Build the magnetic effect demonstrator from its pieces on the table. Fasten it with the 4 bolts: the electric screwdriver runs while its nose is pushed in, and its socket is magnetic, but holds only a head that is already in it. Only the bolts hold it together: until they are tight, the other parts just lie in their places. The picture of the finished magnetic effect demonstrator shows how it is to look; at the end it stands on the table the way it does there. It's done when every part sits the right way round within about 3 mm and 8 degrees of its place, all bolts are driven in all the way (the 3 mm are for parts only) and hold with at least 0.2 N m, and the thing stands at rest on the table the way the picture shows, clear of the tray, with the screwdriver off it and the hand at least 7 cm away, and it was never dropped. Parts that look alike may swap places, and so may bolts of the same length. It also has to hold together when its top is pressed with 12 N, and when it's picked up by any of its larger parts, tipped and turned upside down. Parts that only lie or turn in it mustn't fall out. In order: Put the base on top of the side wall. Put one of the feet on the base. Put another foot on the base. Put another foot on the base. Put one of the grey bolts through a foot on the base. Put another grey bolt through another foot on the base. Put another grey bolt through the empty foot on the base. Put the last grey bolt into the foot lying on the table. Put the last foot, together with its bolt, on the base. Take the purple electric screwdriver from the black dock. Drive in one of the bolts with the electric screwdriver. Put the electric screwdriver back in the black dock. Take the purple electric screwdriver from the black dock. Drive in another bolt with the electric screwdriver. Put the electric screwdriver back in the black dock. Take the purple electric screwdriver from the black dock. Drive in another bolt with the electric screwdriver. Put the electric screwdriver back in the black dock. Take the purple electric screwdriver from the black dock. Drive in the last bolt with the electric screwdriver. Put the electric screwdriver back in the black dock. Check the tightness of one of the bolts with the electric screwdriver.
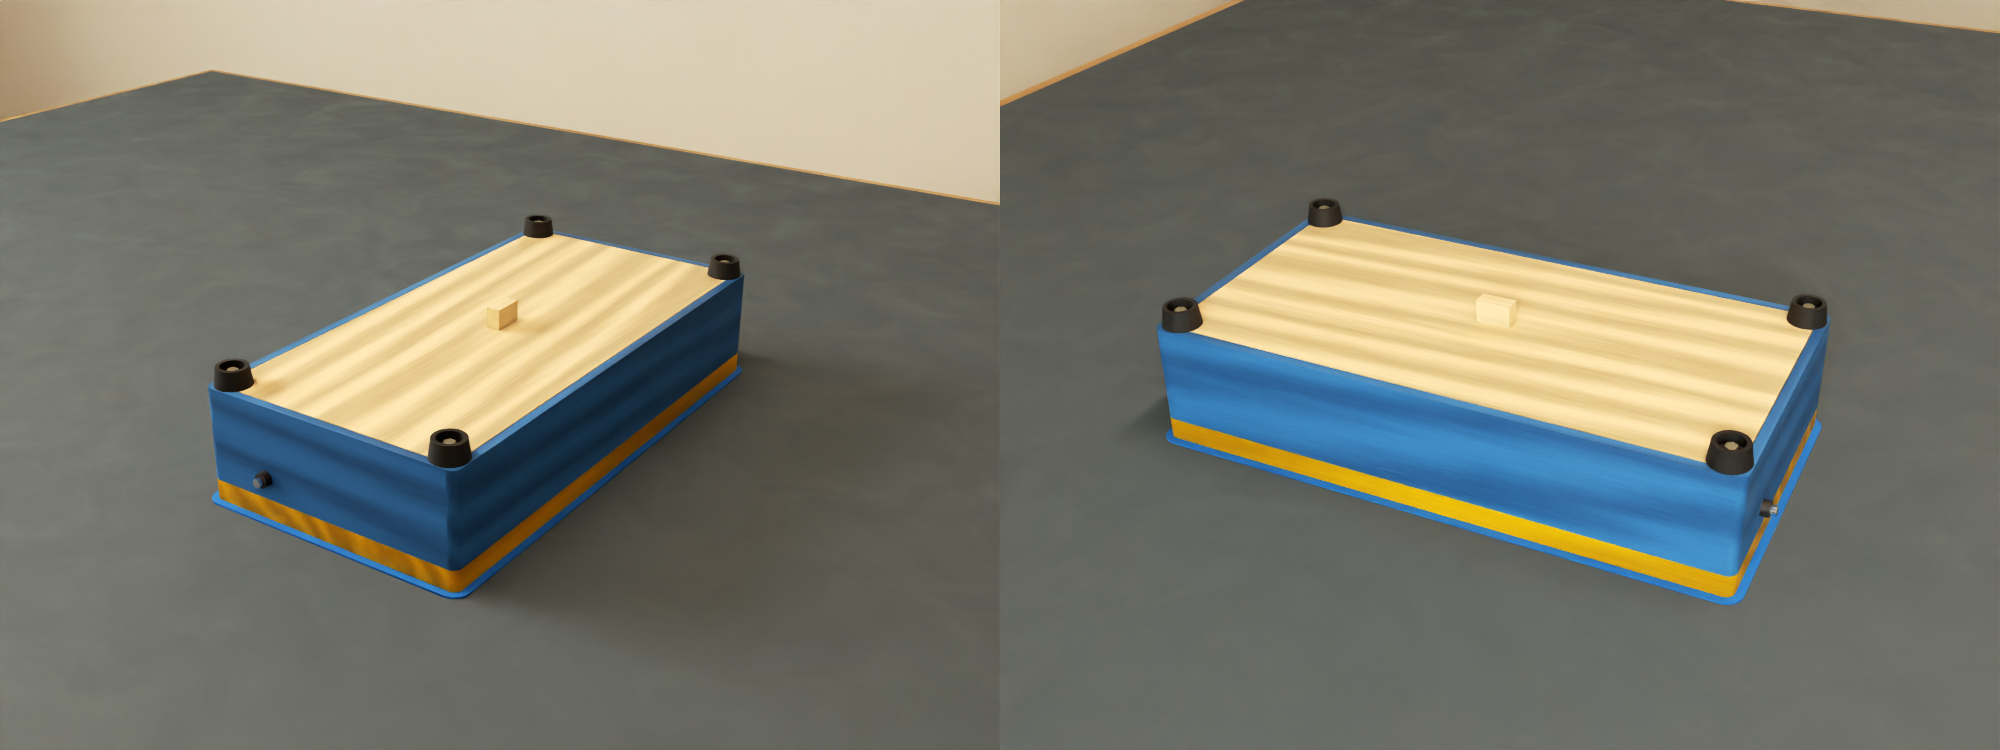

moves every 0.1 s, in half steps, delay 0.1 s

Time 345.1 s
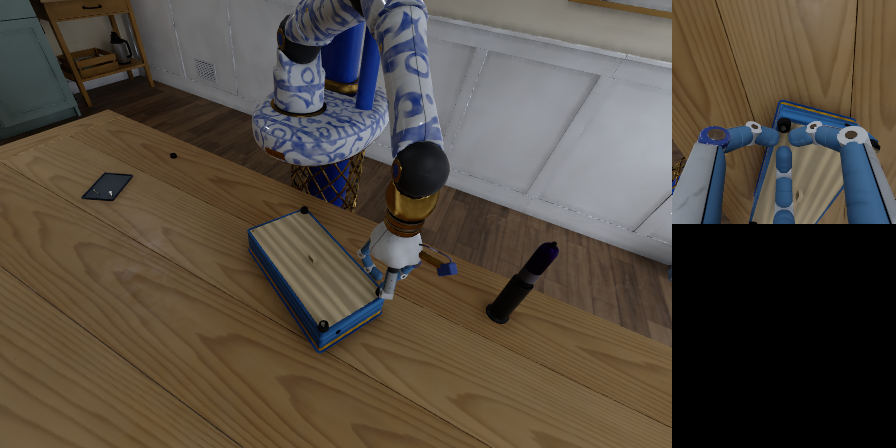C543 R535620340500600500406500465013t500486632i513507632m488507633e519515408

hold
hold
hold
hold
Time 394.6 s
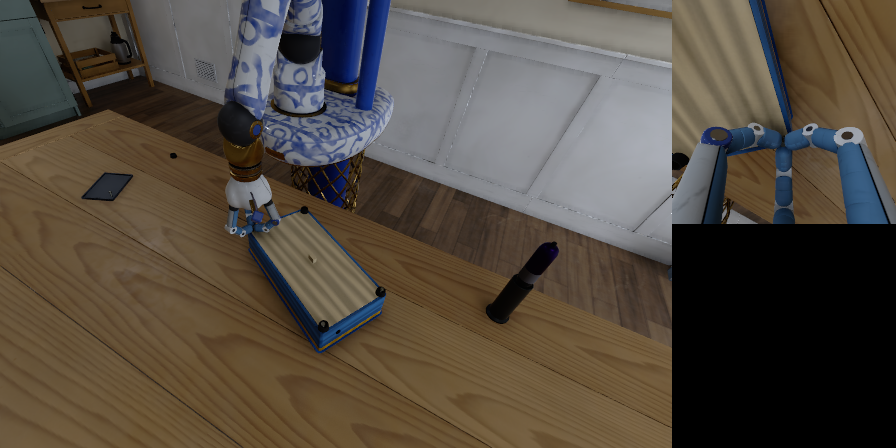C543 R467628377500600500401500516004t500489631i509505630m492505630e486495414

Rt500502499m502499499
Ri497499499
R500498500
hold
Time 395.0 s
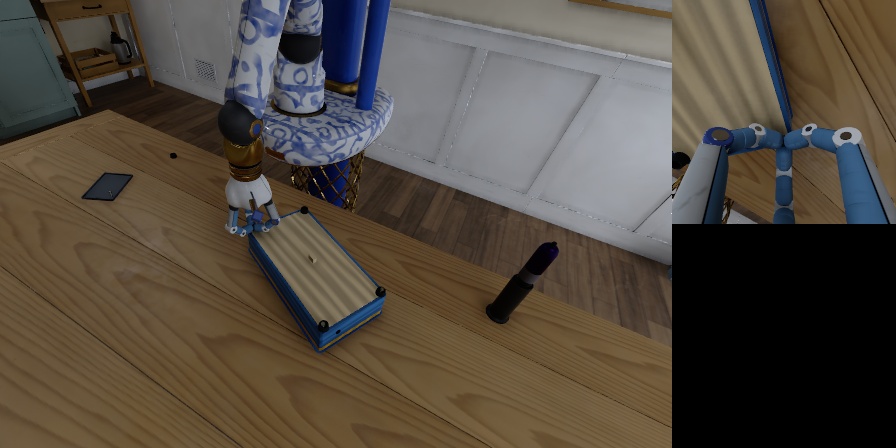C543 R467627377500600500401500516003t500490631i508505630m492505630e486494415

hold
Rt500501500m502499500
R500498500
R500496500
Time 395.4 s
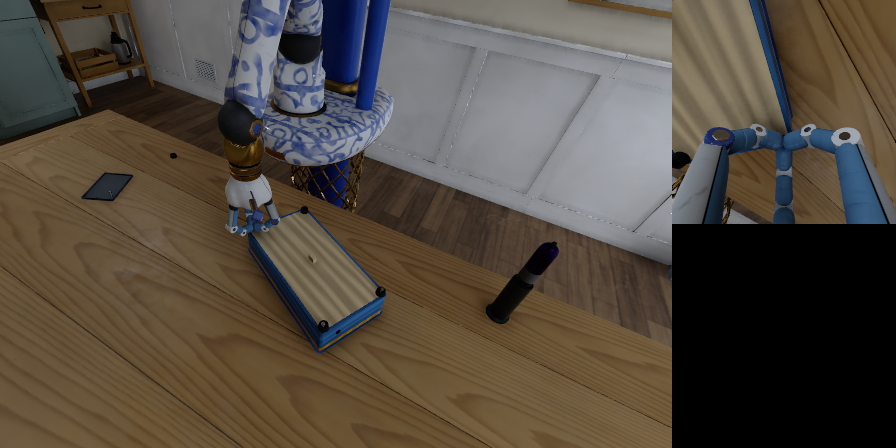C543 R467627377500600500401500516001t500491631i507504630m493504630e486494415

R500494500t500501500i498499500
R500494500t500502500m502499499
hold
Ri498499499
